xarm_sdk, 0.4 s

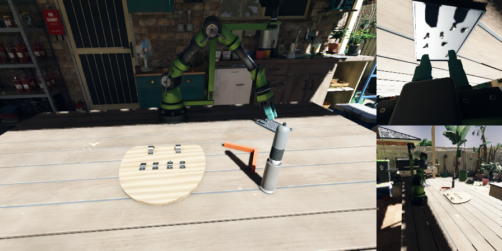R 155 494 55, 35 33 -88, -71 70 -2, 30. Camera 906 29 422, -88 5 -47, 7 100 -2
arm.set_servo_cartesian([155.1, 494.2, 54.7, -179.0, 28.7, -134.3])
arm.set_gripper_position(272)

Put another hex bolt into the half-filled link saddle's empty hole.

arm.set_servo_cartesian([149.2, 500.3, 36.4, -179.5, 27.8, -135.4])
